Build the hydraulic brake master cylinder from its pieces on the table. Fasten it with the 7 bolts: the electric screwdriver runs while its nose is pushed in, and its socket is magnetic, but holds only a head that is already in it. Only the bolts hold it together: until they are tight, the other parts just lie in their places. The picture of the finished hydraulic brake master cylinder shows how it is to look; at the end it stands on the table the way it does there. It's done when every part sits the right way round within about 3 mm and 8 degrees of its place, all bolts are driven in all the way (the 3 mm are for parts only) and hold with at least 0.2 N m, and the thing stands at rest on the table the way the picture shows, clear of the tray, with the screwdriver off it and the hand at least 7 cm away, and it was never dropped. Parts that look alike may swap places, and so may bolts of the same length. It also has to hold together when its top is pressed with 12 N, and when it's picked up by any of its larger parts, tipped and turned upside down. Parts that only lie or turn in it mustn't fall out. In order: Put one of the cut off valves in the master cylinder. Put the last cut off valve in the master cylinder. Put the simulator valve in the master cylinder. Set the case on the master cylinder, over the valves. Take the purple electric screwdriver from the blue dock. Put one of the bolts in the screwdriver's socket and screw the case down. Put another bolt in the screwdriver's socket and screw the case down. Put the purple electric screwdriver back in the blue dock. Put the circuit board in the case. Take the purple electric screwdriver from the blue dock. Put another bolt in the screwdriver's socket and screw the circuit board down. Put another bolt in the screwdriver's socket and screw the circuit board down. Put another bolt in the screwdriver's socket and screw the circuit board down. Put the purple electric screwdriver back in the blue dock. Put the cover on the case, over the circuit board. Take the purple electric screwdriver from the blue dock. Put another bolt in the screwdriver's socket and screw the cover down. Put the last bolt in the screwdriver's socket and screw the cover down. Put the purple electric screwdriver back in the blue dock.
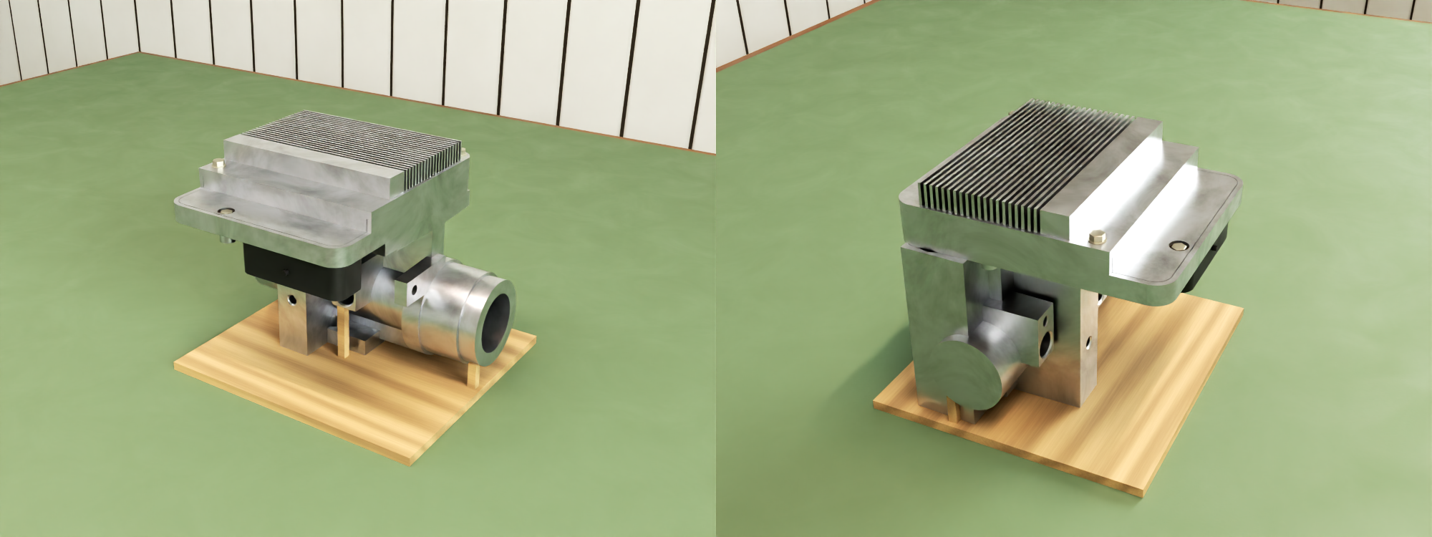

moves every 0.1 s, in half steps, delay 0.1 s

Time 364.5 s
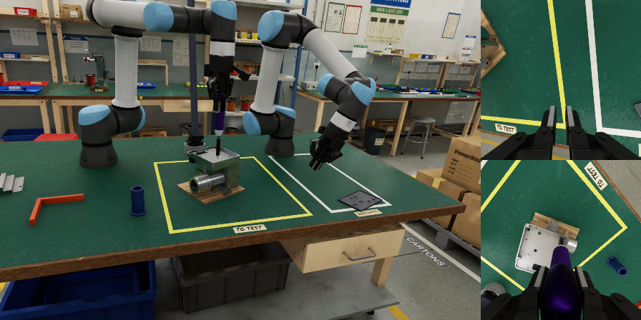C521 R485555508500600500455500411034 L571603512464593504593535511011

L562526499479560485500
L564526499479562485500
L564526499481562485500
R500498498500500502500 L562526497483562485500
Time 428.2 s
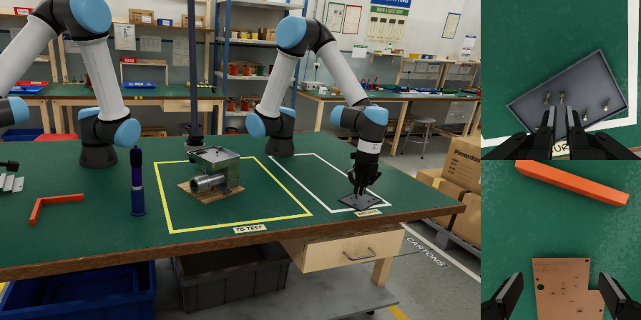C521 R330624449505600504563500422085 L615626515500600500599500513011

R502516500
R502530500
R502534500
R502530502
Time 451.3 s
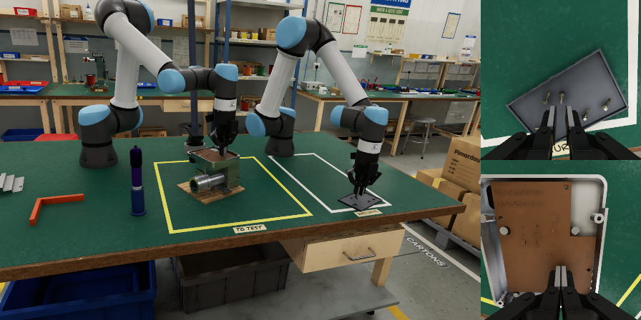C521 R489600526500600500573500568000 L615626515500600500599500513011

hold
R496504502
R496504498
hold
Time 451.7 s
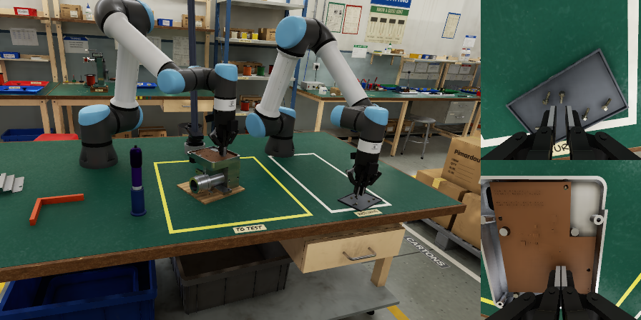C521 R488600527501600500573499568000 L615626515500600500599500513011

R498506496
R500506496
R502504496
R504504500
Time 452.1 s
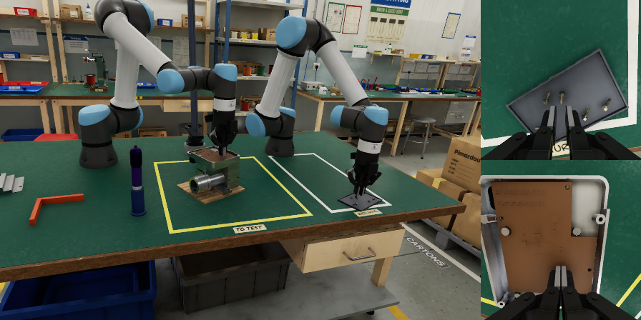C521 R488600526501600501573499568000 L615626515500600500599500513011

R504504502
R504504504
R500504506
R498504506
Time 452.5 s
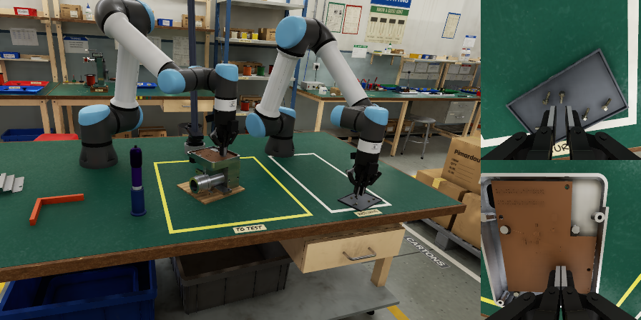C521 R489600526500600500573500568000 L615626515500600500599500513011

R496504504
R494504502
R494504498
R496504496
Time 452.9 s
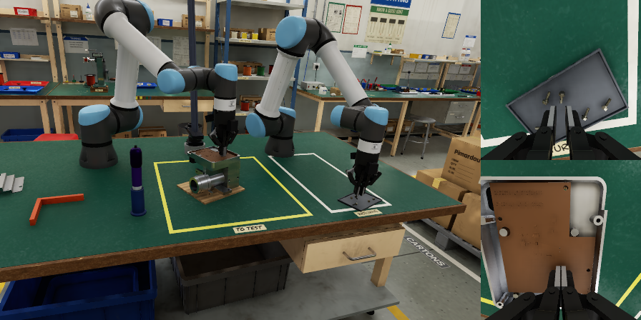C521 R488600527501600500573499568000 L615626515500600500599500513011

R498504494
hold
hold
hold
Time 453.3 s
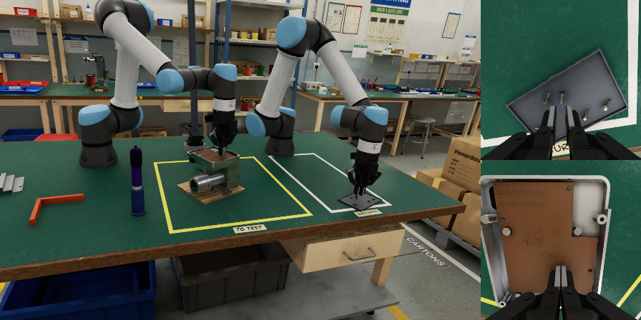C521 R488600526500600501573499568000 L615626515500600500599500513011

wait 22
R500504500
R502504502
R504504502
R504504504
R504504504
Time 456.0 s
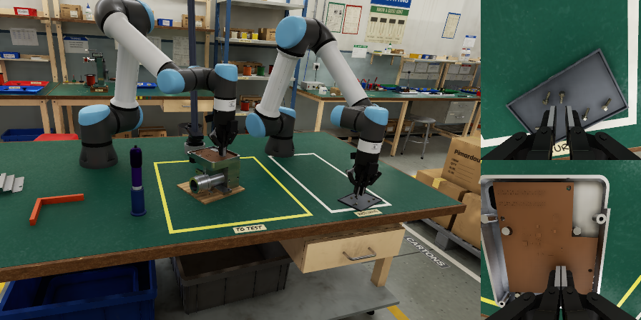C521 R488600526500600500573500568000 L615626515500600500599500513011

R502504504
R500504504
R500500500500500500500
hold
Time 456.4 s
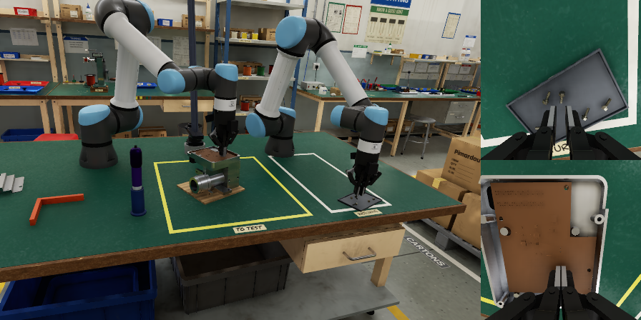C521 R488600526500600500573500568000 L615626515500600500599500513011

hold
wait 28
R502504500
hold
R502506502
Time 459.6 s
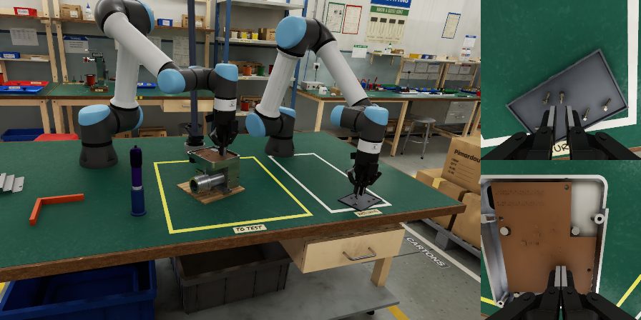C521 R488600526500600500573500568000 L615626515500600500599500513011

R500506504
hold
R498504504
hold
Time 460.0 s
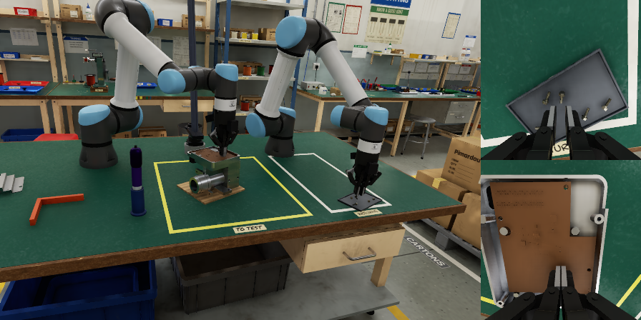C521 R489600526500600500573500568000 L615626515500600500599500513011

R496504500
R498506498
R498506496
R500506496
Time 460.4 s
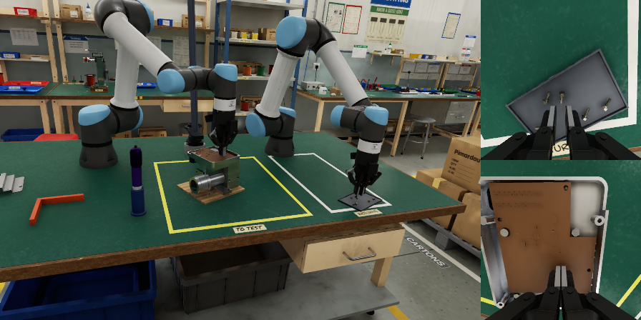C521 R488600526500600500573500568000 L615626515500600500599500513011

R502504496
R504504498
R504504502
R504504506
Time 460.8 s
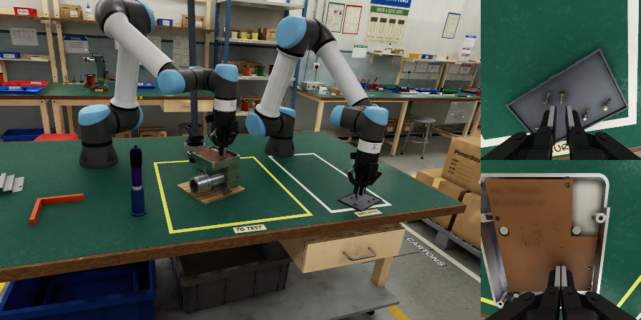C521 R489600526500600500573500568000 L615626515500600500599500513011

R502504506
R498504506
R494504504
R494502500
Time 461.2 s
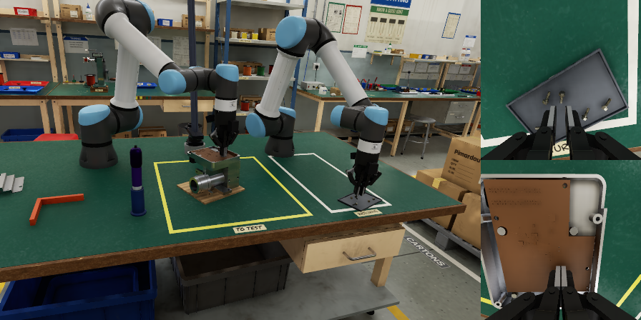C521 R489600527500600500573500568000 L615626515500600500599500513011

R494504498
R496504494
R498504492
R502504492
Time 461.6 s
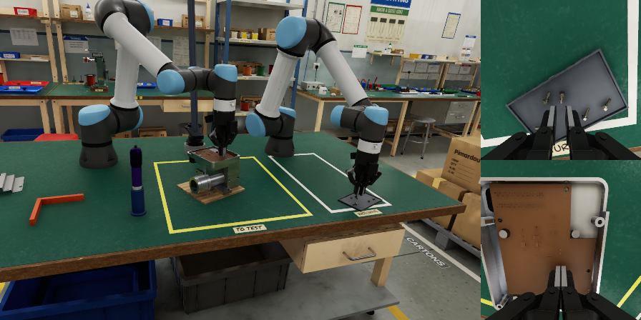C521 R488601527500600500573500568000 L615626515500600500599500513011

R504504496
hold
R502504498
hold
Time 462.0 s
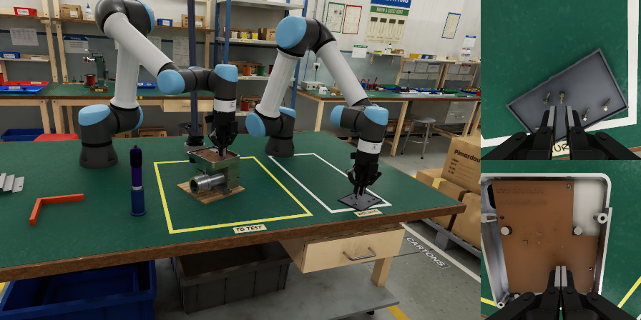C521 R488601526500600500573500568000 L615626515500600500599500513011

hold
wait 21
R502504500500500500514
R502504500500500500503
hold
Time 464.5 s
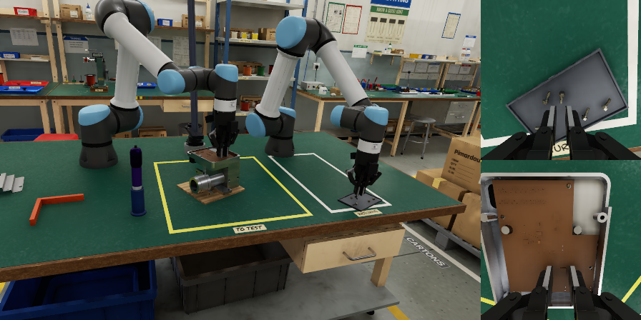C521 R488601526500600501573500568019 L615626515500600500599500513011

hold
hold
hold
hold
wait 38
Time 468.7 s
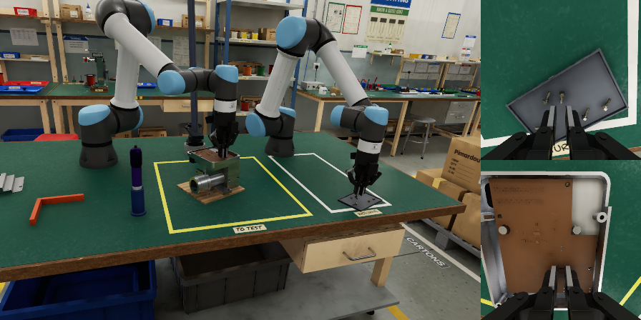C521 R489601526500600501573499568008 L615626515500600500599500513011

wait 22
R498490498
R498468498498502500500
R489450489498516500504
R469450474500538500500
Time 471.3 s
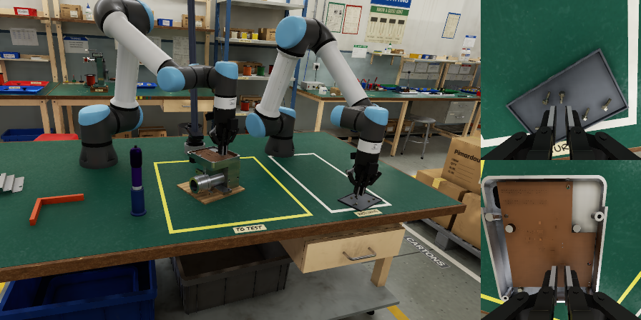C521 R488596525500600500574500567008 L615626515500600500599500513011

R454462464502556500509
R450466459500562500500
R450470457500564502504
R450474457500564502500
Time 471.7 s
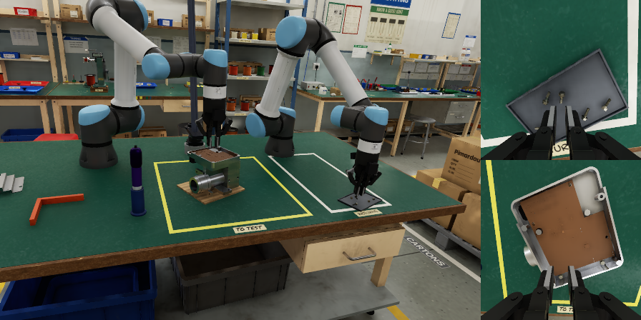C521 R478588517501600500595499531021 L615626515500600500599500513011

R452480458500564502505
R452480456500564502500
R450482455500564502505
R450484459498562502500
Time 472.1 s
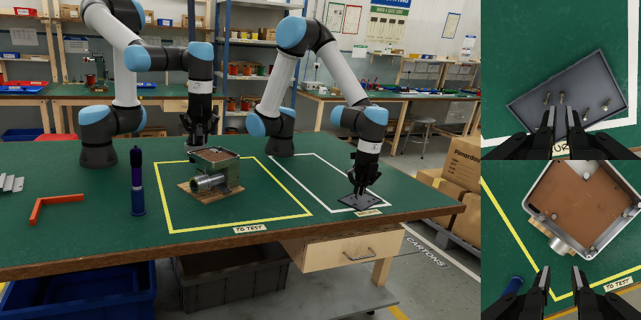C521 R468583507500600500598500482031 L615626515500600500599500513011

R450484459498562502504
R452480458500562500500
R450480455500564500505
R450482457500564502500
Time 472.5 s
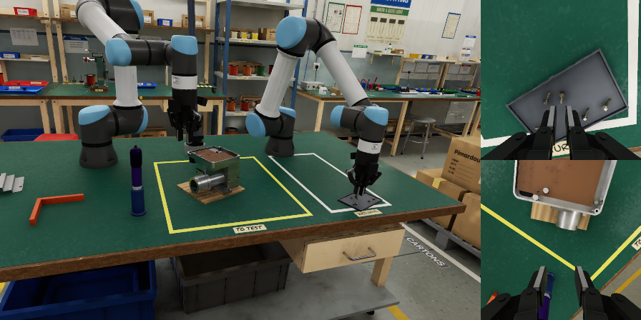C521 R457579498501600500578499438040 L615626515500600500599500513011

R450484457500562502504
R450482457500562502500
R450482459500564502505
R450484457500564502500
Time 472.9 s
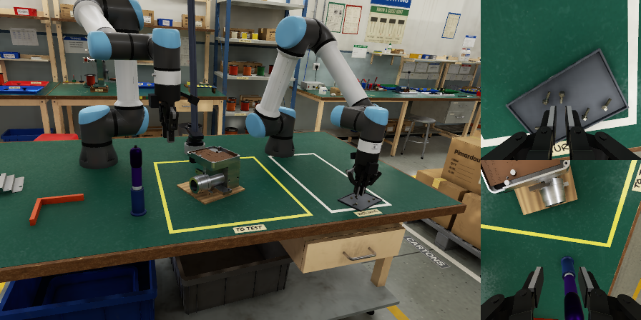C521 R445575489500600500540500408048 L615626515500600500599500513011

R450486457500564502504
R450486459500564502500
R450486461498562500505
R450486459498564500500
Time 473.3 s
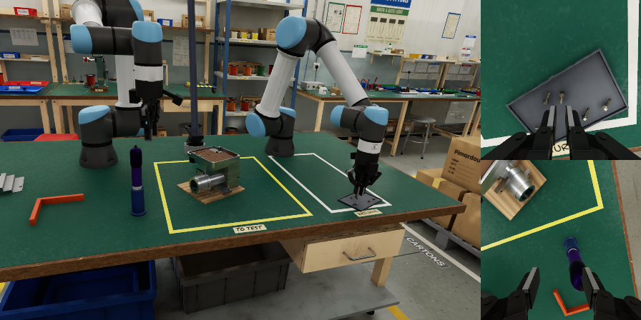C521 R435572480500600500493500400057 L615626515500600500599500513011

R458492464500556502500
R471506475502538502500
R485512485500522502500
R494508494
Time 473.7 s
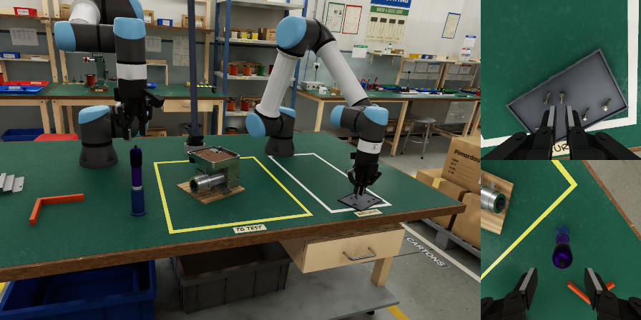C521 R426572473500600501457501410057 L615626515500600500599500513011

R498502500500502500504
hold
hold
hold
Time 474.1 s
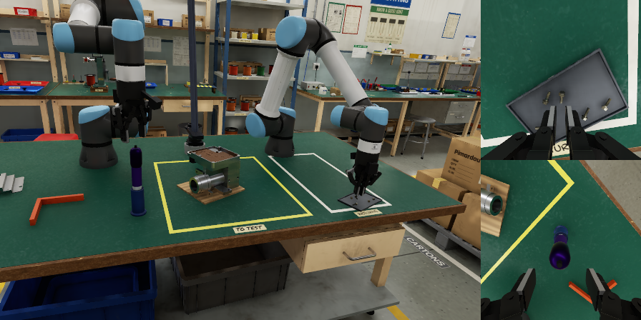C521 R426572473500600501455500411061 L615626515500600500599500513011

R500500500498500500497
hold
hold
hold
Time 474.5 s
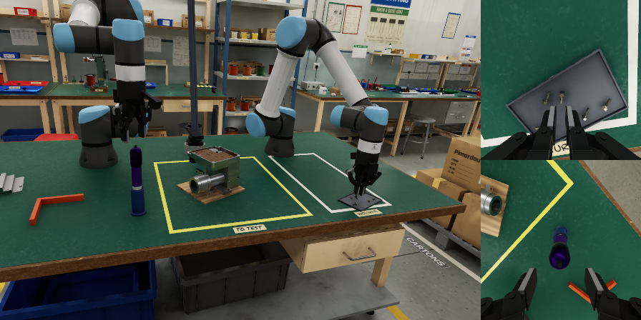C521 R426572473500600500455500411058 L615626515500600500599500513011

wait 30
R500508500500500500503
R502526500
R502542500502500500493
R500546502
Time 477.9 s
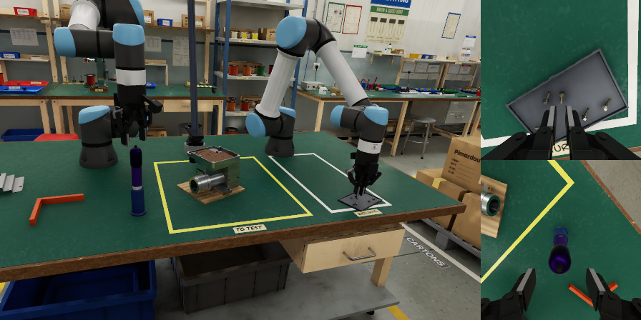C521 R426576473500600500455500411061 L615626515500600500599500513011

R500548502500500500492
R500550502
R500548502
R500542500
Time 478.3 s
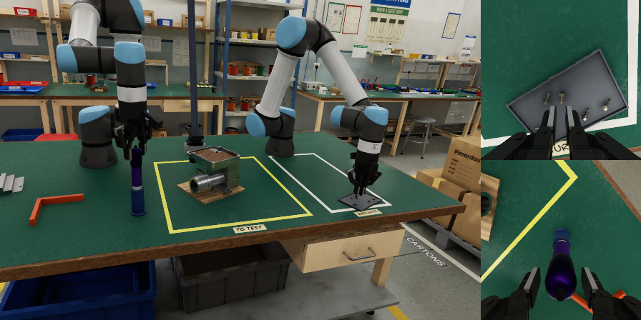C521 R426587473500600501455501411050 L615626515500600500599500513011

R502532498
hold
R500502500498500500503
R500500500498500500503
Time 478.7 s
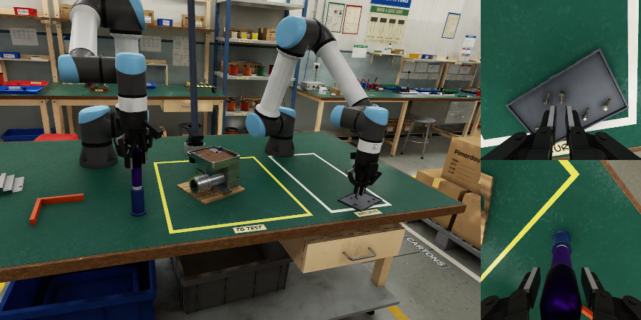C521 R426592473500600500455500411050 L615626515500600500599500513011

R500500500500500500503
R500500500500500500495
hold
hold
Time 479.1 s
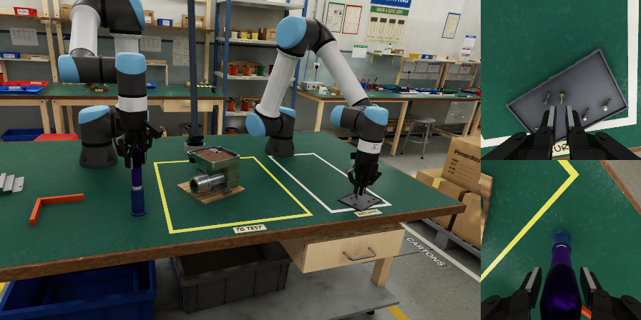C521 R426593473500600500455500411048 L615626515500600500599500513011

hold
hold
R500500500500500500460
R500500500500500500460
R500500500500500500490
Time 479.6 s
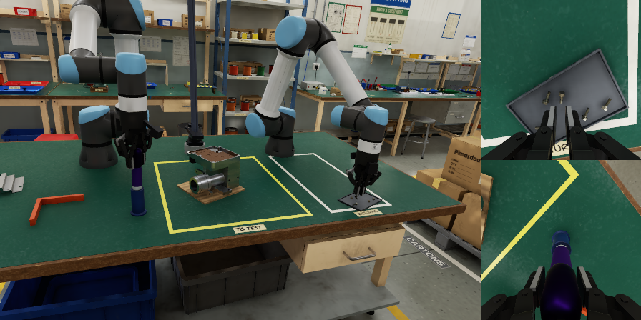C521 R426592473500600500455500411033 L615626515500600500599500513011

R500500500500500500490
R500500500500500500490
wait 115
L500502500500500500503
L500508502500500500503
L500512502500500500495
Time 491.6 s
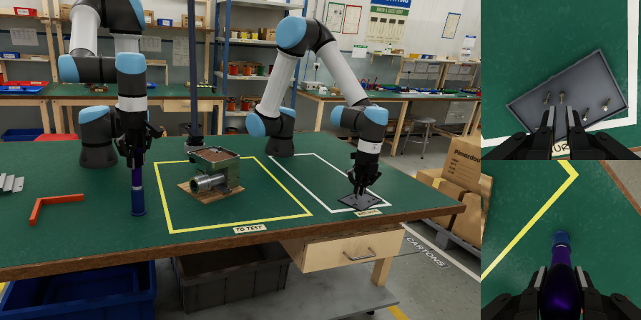C521 R426592473500600500455500411034 L615626515500600500599500513015

L500514502
L500512502
L502512502
L502510500
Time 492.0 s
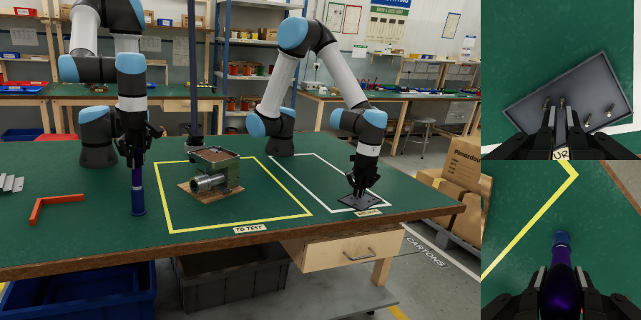C521 R426592473500600500455500411034 L615629516500600500599500513009

hold
hold
L500500500500500500503
L500500500500500500503
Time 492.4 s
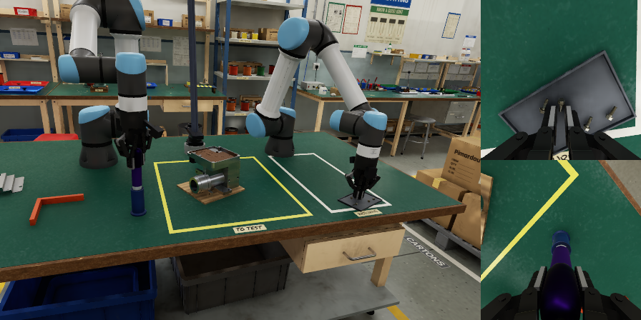C521 R426592473500600500455500411034 L615630516500600500599500513009

L500500500500500500495
hold
hold
hold
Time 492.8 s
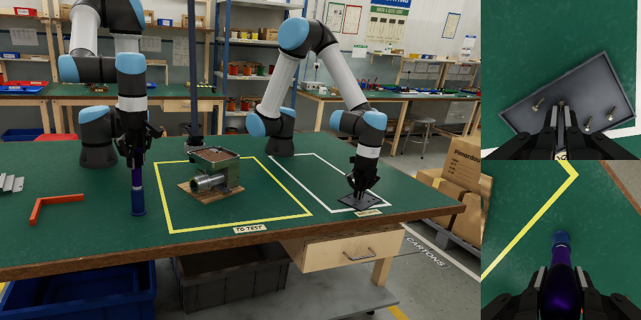C521 R426592473500600500455500411034 L615630516500600500599500513006

hold
L500500502
L500500504
L500502506
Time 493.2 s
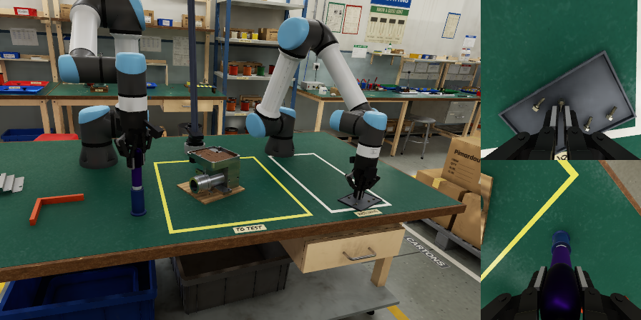C521 R426592473500600500455500411034 L615630516500600500599500513006

L500502506
L500502504
L500504502
L498504502500500500494
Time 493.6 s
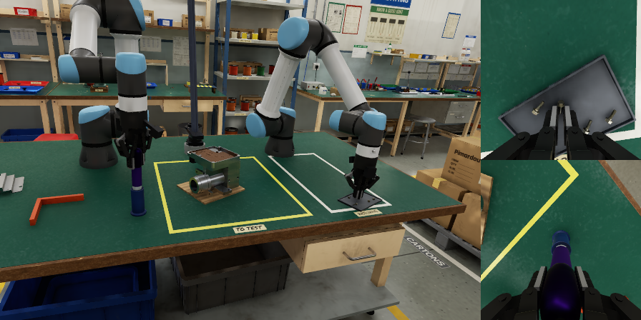C521 R426592473500600500455500411034 L615630517500600500599500513006

hold
L500500500
hold
hold
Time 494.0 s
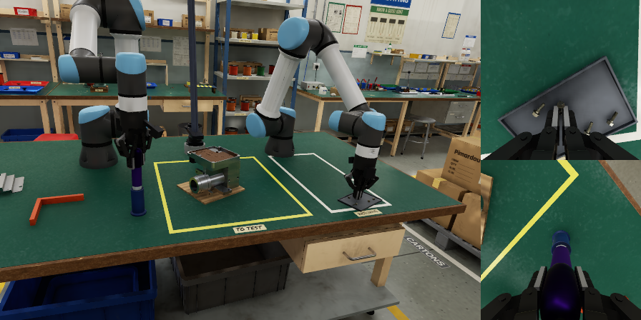C521 R426592473500600500455500411034 L615631517500600500599500513003

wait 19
R500490500 L498492500
R500466500 L496472498500498502500
R500438500 L482452497502492504500
R500412500 L452446496503478510500
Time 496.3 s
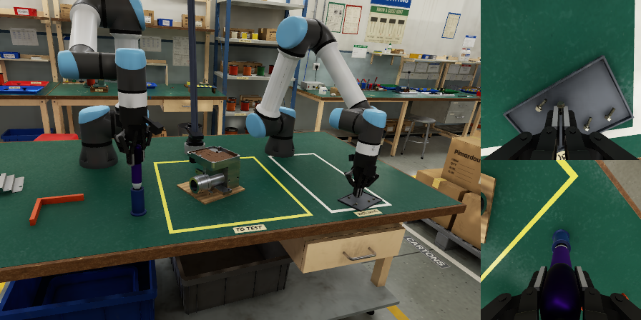C521 R426588473500600500455500411034 L614627517499600500599501515003

R504402504500500498500 L424450494503468518500
R513400511500500494500 L412456494505462520500
R531416524501500488500 L410462497509460522500
R558444541499500478500 L408464499511460523500
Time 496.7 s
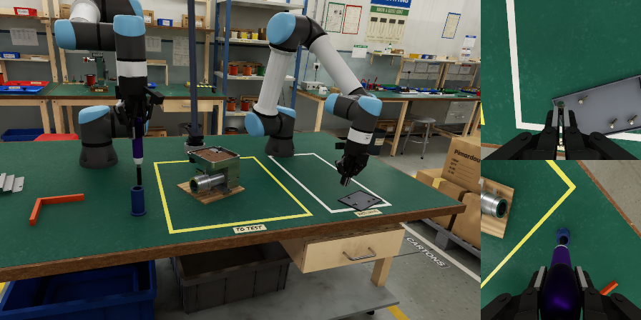C521 R428568475503600499455501411034 L598616516487599501592511539003

R577468554498500470500 L408462497511458523500
R583482558496500468500 L408464495513460523500
R585482560496498466500 L406466495515460525500
R585482560496498466500 L408468497517460523500
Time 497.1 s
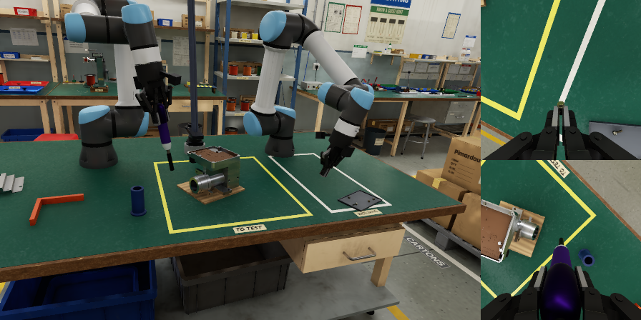C521 R445561487524597497456508411034 L577608515471596503573520566003

R583482560496500466500 L408468495517460523500
R583482560498500466500 L406466495519462523500
R581484560498500466500 L404466495521462523500
R577488556496500468500 L406468495523464521500
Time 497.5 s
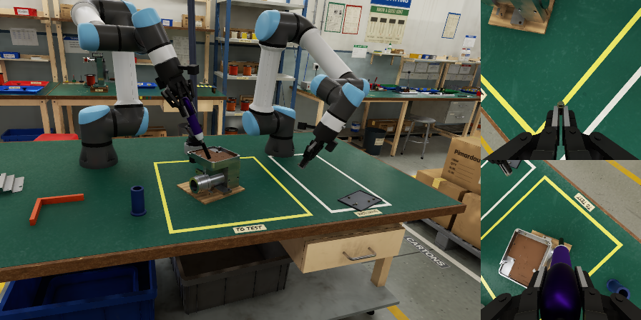C521 R463557500546588495459516410034 L557601514456589505547518586003

R575490554496500470500 L408468495523464521500
R573494552497498472500 L408466495523466521500
R568496545497498474500 L420468496521470519500
R566498541499500474500 L436476497519476515500
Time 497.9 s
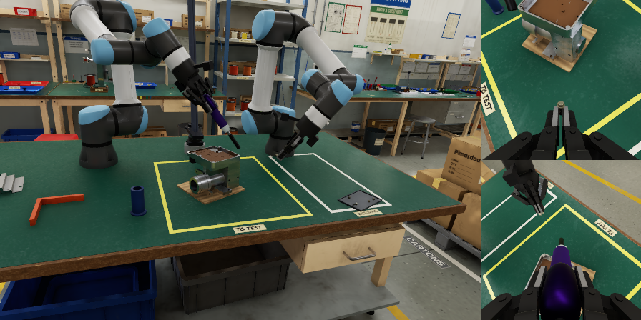C521 R480556511563577493463522410034 L537594513442581506521507597003

R561502531499500480500 L458486496513484511500
R549516517499498488500 L480494497
R536520506
R516512501500500496500
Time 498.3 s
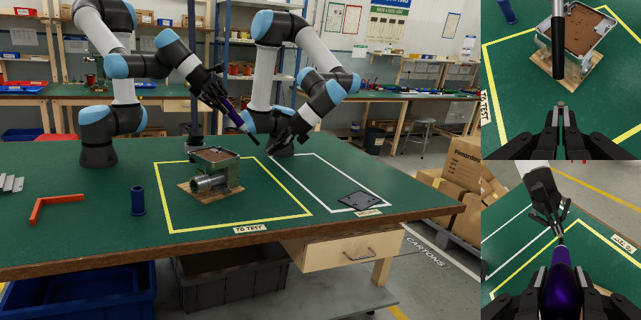C521 R491558517572569492466525409034 L530591513437577507511501599003

hold
hold
L500500500
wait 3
R500498500500500498500
hold
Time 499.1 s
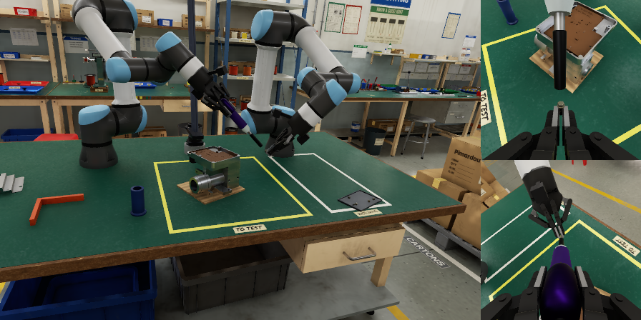C521 R493559517572569492466525409034 L530591513437577507511501599003

hold
R500500500
hold
hold
R500498500
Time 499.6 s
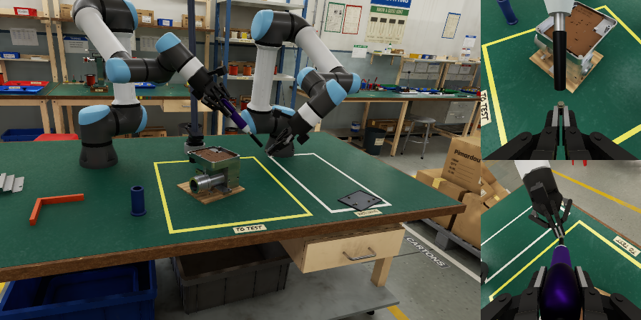C521 R493559517573568492466525409034 L530591513437577507511501599003

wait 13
R504502500
R510508501
R514510499
R512508499
R510508499
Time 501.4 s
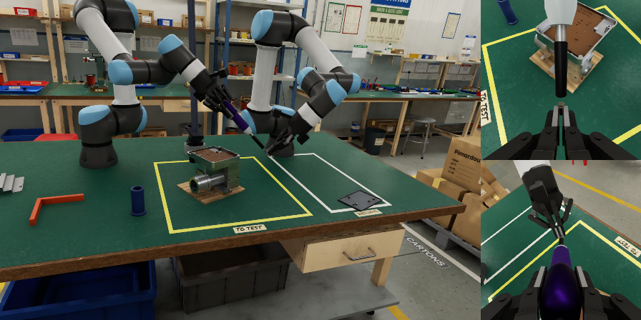C521 R495561517572568492466525409034 L530591513437577507511501599003

R508506498
R506504498
R506504500
R508506500
